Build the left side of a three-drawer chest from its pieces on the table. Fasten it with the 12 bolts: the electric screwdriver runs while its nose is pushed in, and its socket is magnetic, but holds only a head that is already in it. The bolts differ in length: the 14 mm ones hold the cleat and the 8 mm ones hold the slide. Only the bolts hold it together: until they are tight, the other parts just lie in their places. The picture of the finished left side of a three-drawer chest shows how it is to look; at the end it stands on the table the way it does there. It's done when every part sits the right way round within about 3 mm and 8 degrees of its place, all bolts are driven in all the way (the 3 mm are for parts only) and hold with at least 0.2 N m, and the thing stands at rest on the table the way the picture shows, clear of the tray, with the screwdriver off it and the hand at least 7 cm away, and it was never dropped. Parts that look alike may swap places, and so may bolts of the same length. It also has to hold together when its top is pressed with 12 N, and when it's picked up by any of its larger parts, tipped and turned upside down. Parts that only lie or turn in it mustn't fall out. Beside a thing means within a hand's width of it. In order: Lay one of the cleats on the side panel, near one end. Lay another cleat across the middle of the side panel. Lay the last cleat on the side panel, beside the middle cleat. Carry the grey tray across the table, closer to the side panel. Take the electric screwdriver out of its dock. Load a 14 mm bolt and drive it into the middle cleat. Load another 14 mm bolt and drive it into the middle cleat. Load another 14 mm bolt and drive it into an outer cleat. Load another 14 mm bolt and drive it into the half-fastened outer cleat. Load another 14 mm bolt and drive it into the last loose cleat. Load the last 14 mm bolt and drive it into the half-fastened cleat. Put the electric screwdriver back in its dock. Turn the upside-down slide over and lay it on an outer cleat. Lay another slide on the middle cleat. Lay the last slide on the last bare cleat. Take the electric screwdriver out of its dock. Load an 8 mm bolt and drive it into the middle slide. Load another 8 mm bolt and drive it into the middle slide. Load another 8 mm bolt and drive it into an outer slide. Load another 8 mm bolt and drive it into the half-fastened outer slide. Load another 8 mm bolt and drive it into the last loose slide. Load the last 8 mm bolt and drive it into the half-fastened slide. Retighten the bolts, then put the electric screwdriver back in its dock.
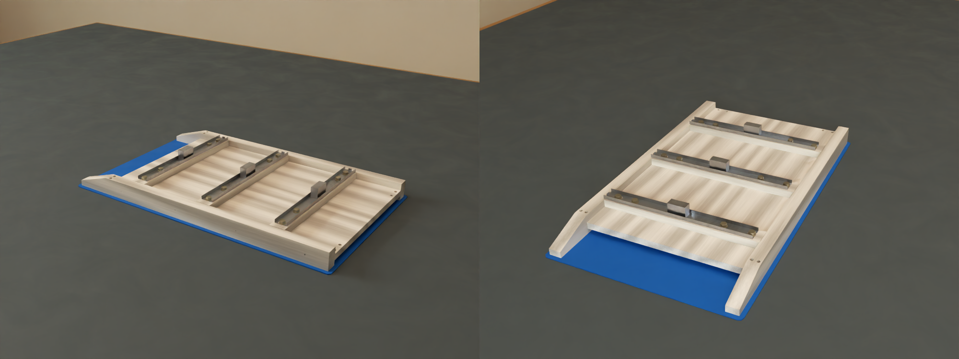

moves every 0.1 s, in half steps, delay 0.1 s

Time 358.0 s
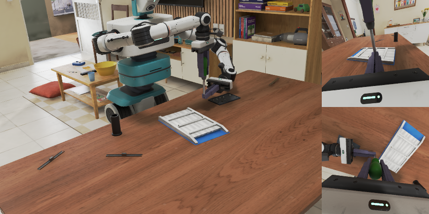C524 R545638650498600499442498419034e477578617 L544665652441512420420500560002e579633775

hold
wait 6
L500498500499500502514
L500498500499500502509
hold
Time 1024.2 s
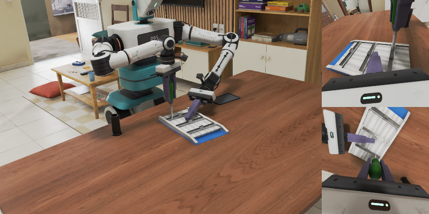C524 R504656626499600499441499419034e435600595 L520680621448547428419502559000e589617727

R476498485
R483508489
R494512495
R501510498
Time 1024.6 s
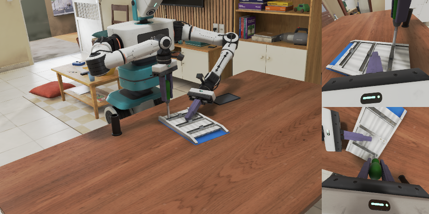C524 R500655624499600499441499419034e430600594 L520680621448547428419502559000e589617727

R501508498
R501506498
R501506498
R503506500
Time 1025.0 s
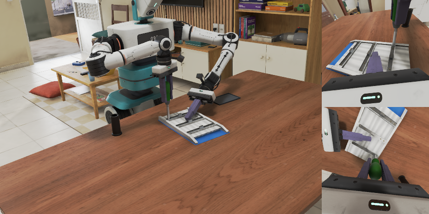C524 R500656624499600499441498419034e430601594 L520680621448547428419502559000e589617727

hold
R500506503
R499506502
R499506502
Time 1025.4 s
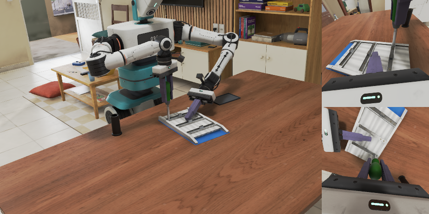C524 R500657624499600498441498419034e431601594 L520680621448547428419502559000e589617727

R497506500
R497508500
R497508497
hold
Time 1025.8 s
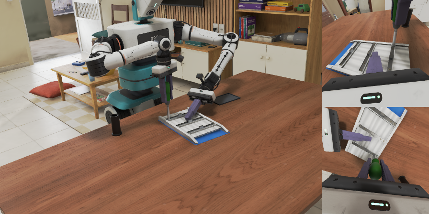C524 R500657624500600498441498419034e430601594 L520680621448547428419502559000e589617727

R500506497500500503500
hold
R501506498
R500506500
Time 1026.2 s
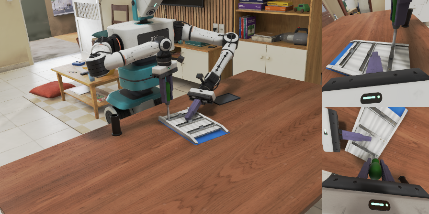C524 R500657624499600499442499419034e430601594 L520680621448547428419502559000e589617727

R499508502
R499514502
R500516500
R500514500
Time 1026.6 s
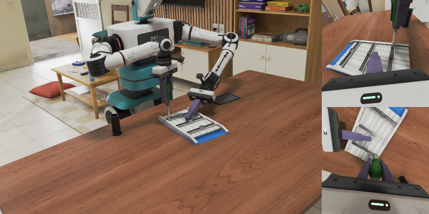C524 R500658624499600498442498418034e431601594 L520680621448547428419502559000e589617727

hold
L500510500
hold
R500506500
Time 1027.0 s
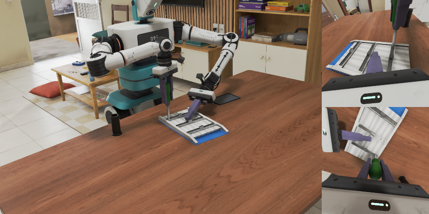C524 R500658624499600498442498419034e431601594 L520680621448547428419502559000e589617727

R500502500 L500510503
R500502500
L500508503
hold
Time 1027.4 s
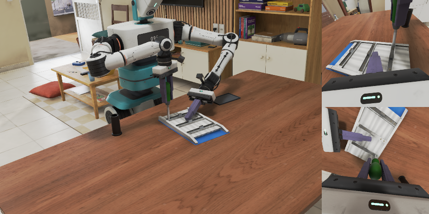C524 R500657624499600498442498419034e431601594 L519680621448546428419502559000e589617727

hold
hold
hold
hold
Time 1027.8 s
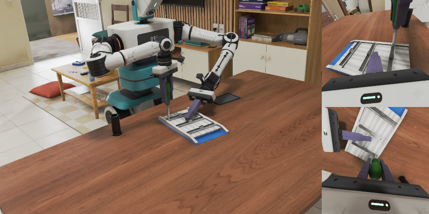C524 R500657624499600499442498419034e431601594 L520680621448547428419502559000e589617727

R500504500
R498500499
R498492499
R500482497
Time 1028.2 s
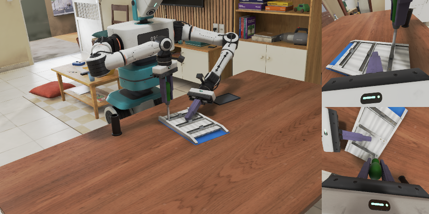C524 R500657624499600499442498419034e431601594 L520680621448547428419502559000e589617727

R506470489
R522478467e509482502
R537492442
R542496431
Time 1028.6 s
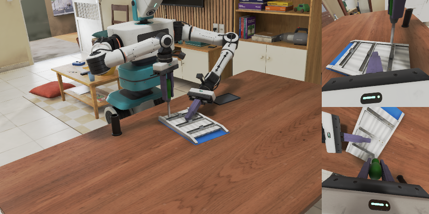C524 R502653621499600499442498419034e432598594 L519680621448547428419502559000e589617727

R539498434
R528508450
R517516470
R507520488
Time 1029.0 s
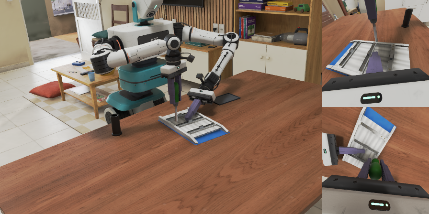C524 R510653607498600499441498419034e436599595 L519680621448547428419502559000e589616727

R503518497
R498514499
R500510497 L500506503
R503510497
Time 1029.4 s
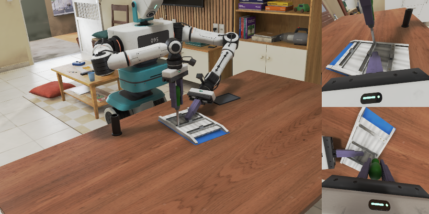C524 R511656606499600499442498419034e436600595 L519680621448547428419502559000e589616727

R503510497
R503508500 L500508500
R502504501
R500506503 L502506501
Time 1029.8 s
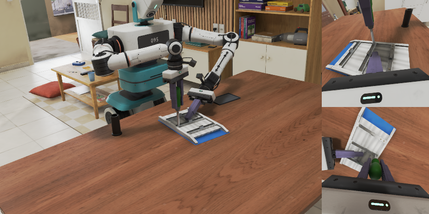C524 R511657606499600499442498419034e436600595 L519680621448547428419502559000e589616726

hold
R496506502 L502508501
hold
R496506499
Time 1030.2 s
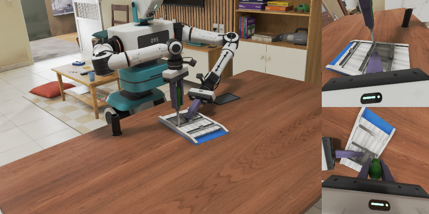C524 R511657606499600498442498419034e436600595 L519680621448547428419502559000e589616727

R497508497 L502506501
R498508496
L500508500
R500508497
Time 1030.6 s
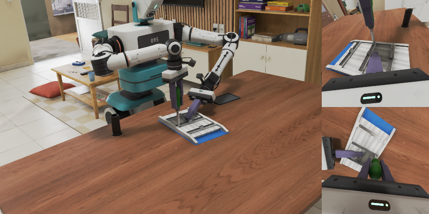C524 R511657605499600499442499419034e435601595 L519680621448547428419502559000e589616727

R501508498
hold
R500510500
R498514499
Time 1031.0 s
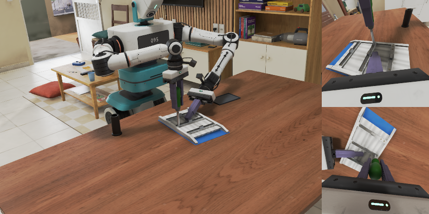C524 R511657606499600499442498418034e436601595 L519680621448547428419502559000e589616726

R498516499
R498514499
hold
hold
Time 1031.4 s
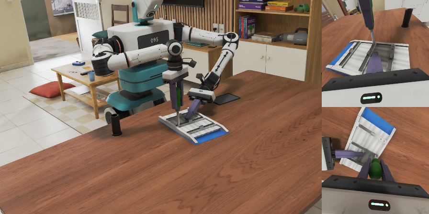C524 R511658606499600499442498419034e436601595 L519680621448547428419502559000e589616726

hold
R498506499
R498502499
R498502499
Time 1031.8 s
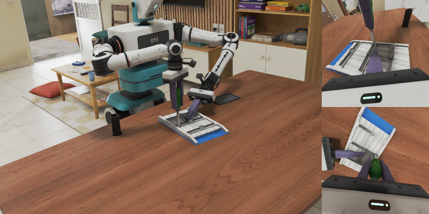C524 R511658606499600499442498419034e436601595 L519680621448547428419502559000e589616726

hold
hold
hold
hold
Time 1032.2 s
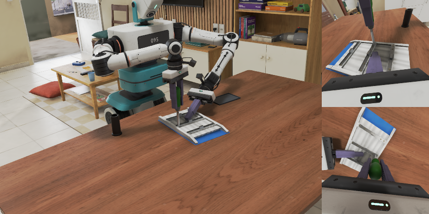C524 R511657606499600499442498419034e436601595 L519680621448547428419502559000e589616727

hold
hold
hold
R498500499
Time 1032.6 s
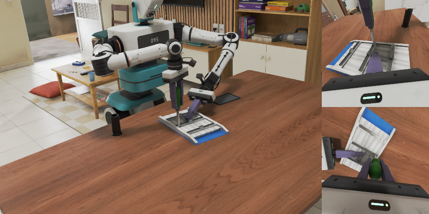C524 R511657606499600499442498419034e436601595 L519680621448547428419502559000e589616726

R498494499
R500488500
R506482502
R516488508
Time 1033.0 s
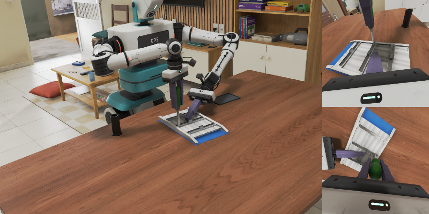C524 R511656605499600499442499419034e436600595 L519680621448547428419502559000e589616727

R523500513
R518508510
R507514504
R502512501
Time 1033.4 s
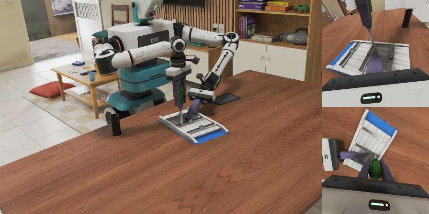C524 R515655608498600499442498419034e440600596 L519680621448547428419502559000e589616727

R499510502
R500510500
R501508498
R503508500
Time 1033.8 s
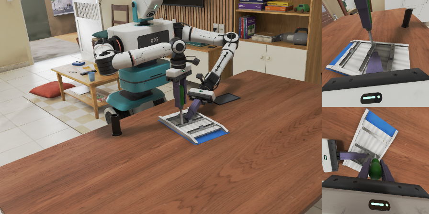C524 R515657608499600498442498419034e440600595 L519680621448547428419502559000e589616726

R503508503
hold
R499508502
R497506500
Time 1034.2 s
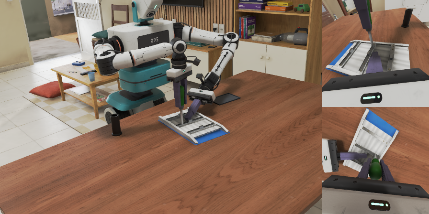C524 R515657608498600498442498419034e441600596 L519680621448547428419502559000e589616726

R496506502
R496506499
hold
R498508496
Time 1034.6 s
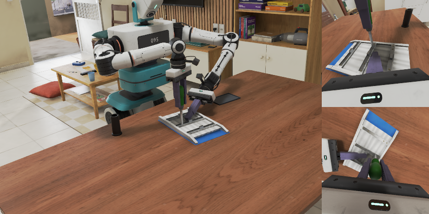C524 R515657608499600498442498419034e440600595 L519680621448547428419502559000e589616727

hold
R500506497
R501506498
hold
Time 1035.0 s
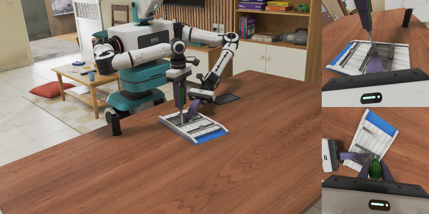C524 R515657608499600499442499419034e440601595 L519680621448547428419502559000e589616727

R498510499
R498514499
R498516499
hold
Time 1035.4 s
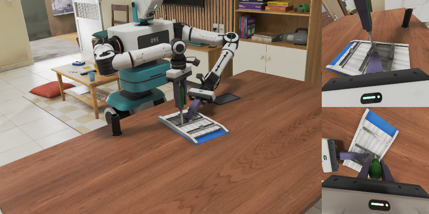C524 R515657608499600499442498418034e440601595 L519680621448547428419502559000e589616726

hold
hold
hold
R498506499
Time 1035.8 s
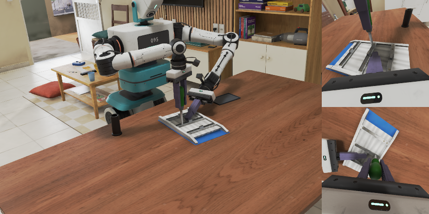C524 R515658608499600499442498419034e440601595 L519680621448547428419502559000e589616726

R500502500
hold
hold
R498506499
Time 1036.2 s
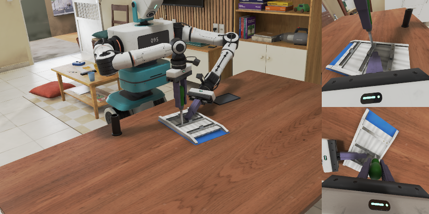C524 R515657608499600499442498419034e440601596 L519680621448547428419502559000e589616726

hold
hold
R500506500500500500500
hold
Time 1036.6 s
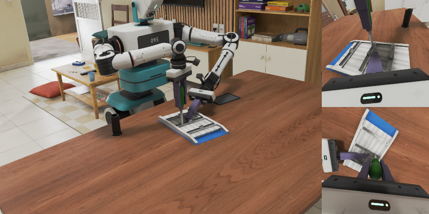C524 R515657608499600499442498419034e440601595 L519680621448547428419502559000e589616726

hold
R498500499
R500494497
R501482496
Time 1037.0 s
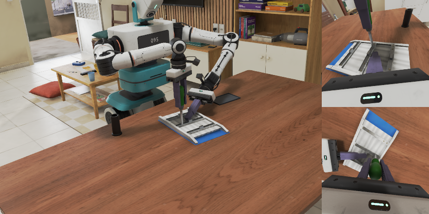C524 R515657608499600499442498419034e440600595 L519680621448547428419502559000e589616726

R505470491
R521476468
R536492441
R540498429
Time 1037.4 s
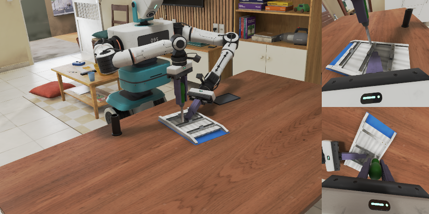C524 R517653605499600499442498419034e442599596 L519680621448547428419502559000e589616726

R538500433
R529506449
R520514470
R510520485
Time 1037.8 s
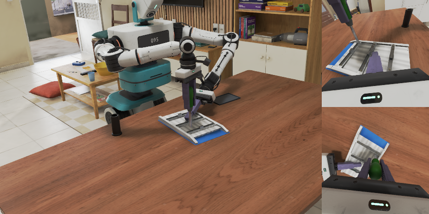C524 R524653591498600500442499419034e449598598 L519680621448547428419502559000e589616726

R504520495
R500514500
R500510500
R501510498
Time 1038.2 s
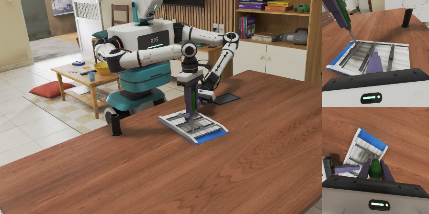C524 R526656589499600499442498419034e450600598 L519680621448547428419502559000e589616726

R503510497
R503508500
hold
R500508503
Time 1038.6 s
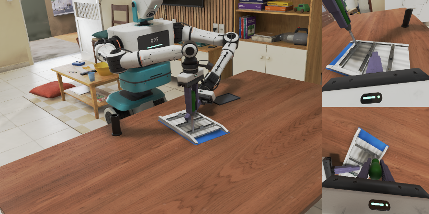C524 R526657589498600499442498419034e451600599 L519680621448547428419502559000e589616726

hold
R497508500
R496506499
hold
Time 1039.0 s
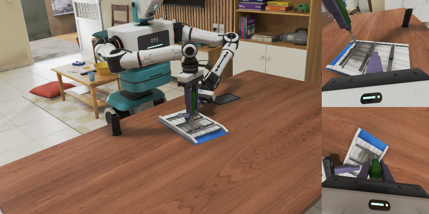C524 R526657589499600498442498419034e450600598 L519680621448547428419502559000e589616726

R495508496
hold
R498508496
R500508497
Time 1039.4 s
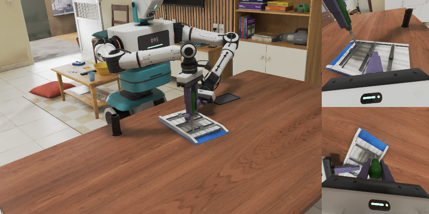C524 R526657589500600499442499419034e449600598 L519680621448547428419502559000e589616727

R501508498
hold
R500510500
R498514499
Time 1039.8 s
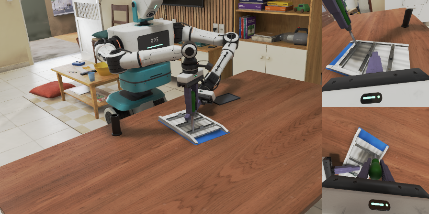C524 R526657589499600499442499419034e450600598 L519680621448547428419502559000e589616726

R498518499
hold
R498514499
hold
